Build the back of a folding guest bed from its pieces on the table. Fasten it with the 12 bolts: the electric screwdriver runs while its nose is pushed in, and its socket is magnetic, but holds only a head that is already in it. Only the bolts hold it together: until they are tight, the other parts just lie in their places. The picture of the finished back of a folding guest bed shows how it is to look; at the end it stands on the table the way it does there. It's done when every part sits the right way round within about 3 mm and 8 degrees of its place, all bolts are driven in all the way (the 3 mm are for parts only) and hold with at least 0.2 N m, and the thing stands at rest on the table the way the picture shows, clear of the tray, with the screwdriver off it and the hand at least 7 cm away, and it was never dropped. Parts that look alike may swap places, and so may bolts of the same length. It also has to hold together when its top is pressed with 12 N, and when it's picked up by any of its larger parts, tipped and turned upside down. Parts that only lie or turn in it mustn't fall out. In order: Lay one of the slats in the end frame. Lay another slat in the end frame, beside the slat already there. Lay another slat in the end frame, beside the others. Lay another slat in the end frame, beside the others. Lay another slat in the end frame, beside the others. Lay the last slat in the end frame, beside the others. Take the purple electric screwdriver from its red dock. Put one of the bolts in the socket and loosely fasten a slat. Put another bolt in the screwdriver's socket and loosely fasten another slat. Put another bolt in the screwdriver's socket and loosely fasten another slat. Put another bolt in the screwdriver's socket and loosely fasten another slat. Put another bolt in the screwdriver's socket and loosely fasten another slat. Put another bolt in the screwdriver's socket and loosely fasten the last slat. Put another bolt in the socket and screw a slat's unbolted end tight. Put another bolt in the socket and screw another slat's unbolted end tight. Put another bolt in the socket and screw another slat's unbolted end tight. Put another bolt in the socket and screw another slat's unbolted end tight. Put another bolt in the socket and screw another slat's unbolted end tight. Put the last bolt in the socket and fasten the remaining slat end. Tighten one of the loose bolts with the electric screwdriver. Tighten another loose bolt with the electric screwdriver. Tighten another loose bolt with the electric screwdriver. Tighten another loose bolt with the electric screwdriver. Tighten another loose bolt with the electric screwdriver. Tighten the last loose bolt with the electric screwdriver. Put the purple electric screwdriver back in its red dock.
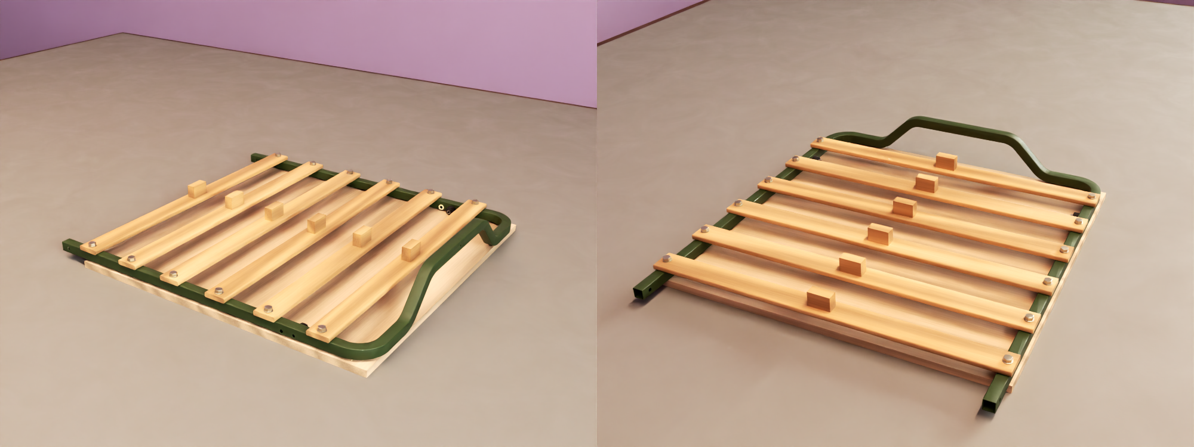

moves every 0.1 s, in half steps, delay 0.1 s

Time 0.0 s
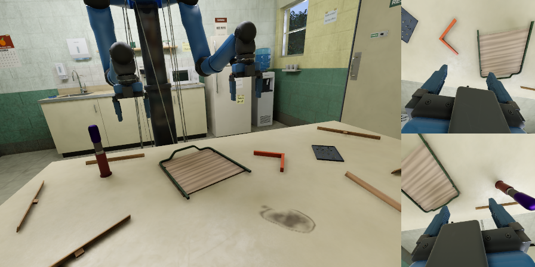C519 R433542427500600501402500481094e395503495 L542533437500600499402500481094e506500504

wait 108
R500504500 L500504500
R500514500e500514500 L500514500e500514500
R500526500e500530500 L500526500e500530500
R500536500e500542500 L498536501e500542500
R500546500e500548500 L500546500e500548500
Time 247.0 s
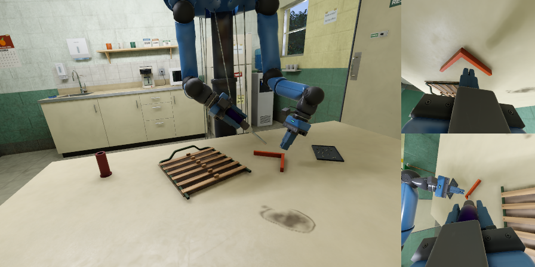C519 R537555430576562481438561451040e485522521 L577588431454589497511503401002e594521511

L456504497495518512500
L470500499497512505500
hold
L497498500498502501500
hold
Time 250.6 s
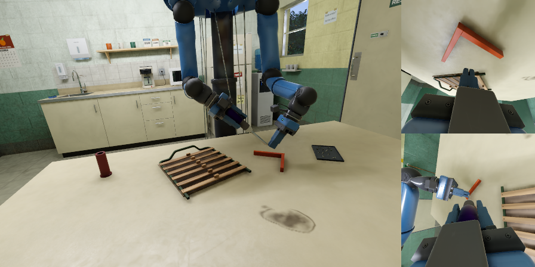C519 R537555430576562481438561451040e485522521 L566584430448585500498499400002e593520509

L497496503
L497496503
hold
L497496500
hold
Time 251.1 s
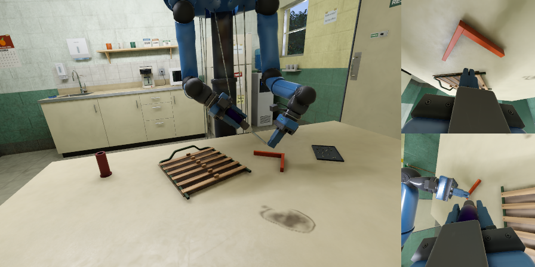C519 R537555430576562481438561451040e485522521 L565584431448585500498499400002e592520509

L497498500501500502500
hold
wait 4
L500498500
L503500500
L503502500
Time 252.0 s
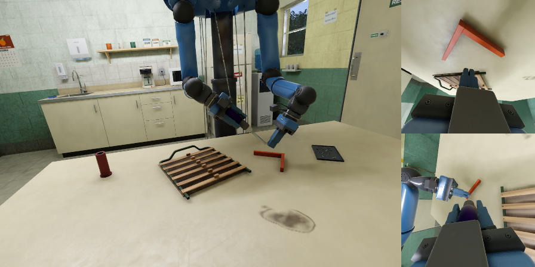C519 R537555430576562481438561451040e485522521 L565584431447585501498500400002e592520509

L499502498
L497502500
L497502503
L498500504
L501496502
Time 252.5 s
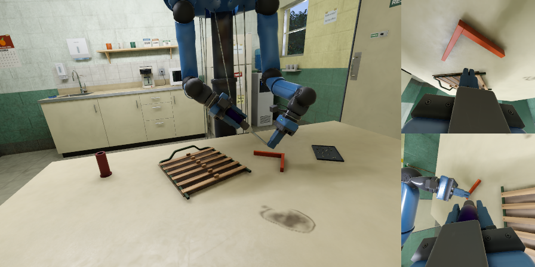C519 R537555430576562481438561451040e485522521 L565584431447585501498499400002e592520508

L502496499
L500498497
L499498498
hold
L498498501
L500498503
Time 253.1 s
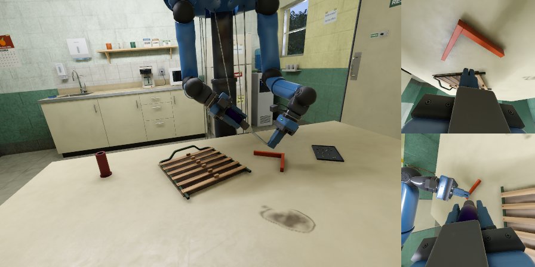C519 R537555430576562481438561451040e485522521 L565584430447585501498500400002e592520508

hold
L500498500
R501498502504506499500 L499498498
R503498500516516500500 L497498500
R502500499524524498500 L497498503
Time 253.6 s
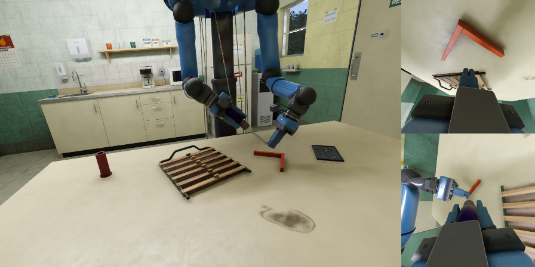C519 R537555430575563480436563456040e485522521 L565584430447585501498500400002e592520508

R502500499527526498500
R501500502527528498500
R501500502527528498500
R500502500529528497500
R500500500527528498500
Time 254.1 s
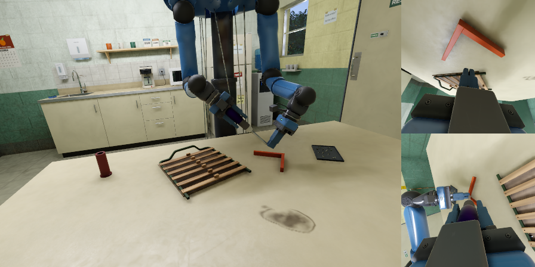C519 R537555429570568479429570490040e485522522 L565584430447585501498499400002e592520508

R500500500527528498500
R501500502527528498500 L498498501
R500500500527526498500
R498500501527526498500
R498500501526528497500
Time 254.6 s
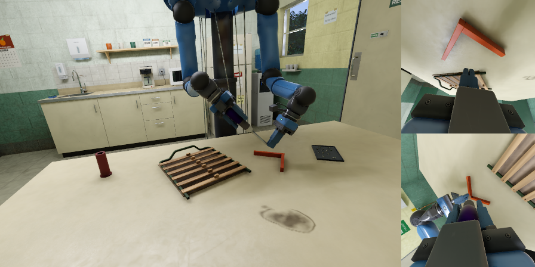C519 R536555429565573480432568527040e486522521 L565584431447585501498499400001e592520508

R498500501527528498500
R500498500517516499500
R500498500494494499500 L500500500
R500496500480480501500
R500496500480482501500
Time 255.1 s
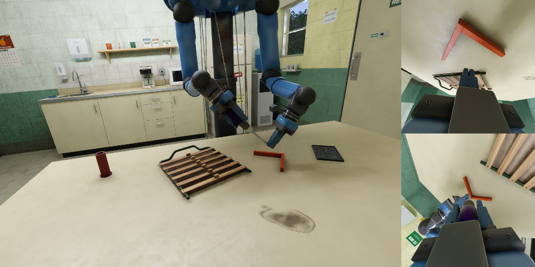C519 R536556429563575481436565541040e486522519 L565584430447585501498500400002e592520508

R498496501487488500500
R498496501494494499500
hold
hold
hold
hold
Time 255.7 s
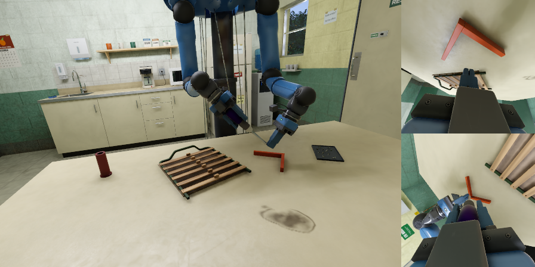C519 R536556429565573480433568531040e486522520 L565584430447585501498499400001e592520508

hold
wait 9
L500500500499500498514
L500500500499500498510
L500500500500500500500
hold
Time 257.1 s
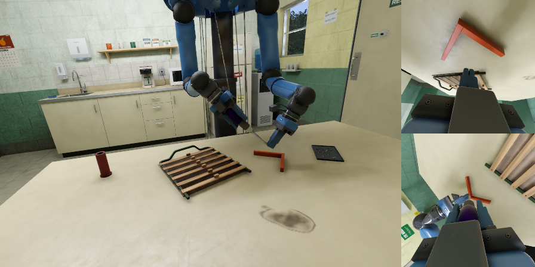C519 R536556429565574480433567531040e486522520 L565584430447585500498499400001e592520508

hold
hold
L501500502
L511508501502498499500
L527516501502494496500
R486492496498498501500 L537510501505486493500
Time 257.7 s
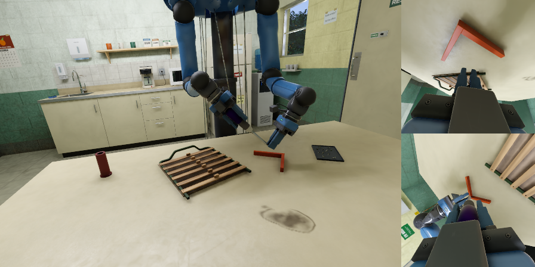C519 R536556429565573480433568531040e486522520 L566585430448585500499500400011e593520508

R470484489498496507500 L541500503508478488503
R449488469497492515500 L544494503510472484500
R431496451496486524500 L545494502512470483500
R422502440496482529500 L545494502513470484500
R420504434493482532500 L545494502513470484496
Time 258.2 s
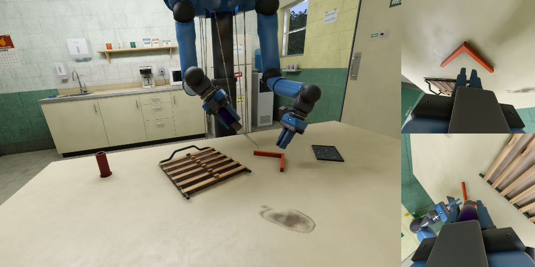C519 R526554423558580482424560524040e485521512 L577585431458591497520507402014e594521511

R418502432493482532500 L545494504513472484500
R417498434494482534500 L544494506512472483495
R417496437493482532500 L545498507512472483504
R415496438493484532500 L546500506512470483500
R415496438493484532500 L546504506513470484500
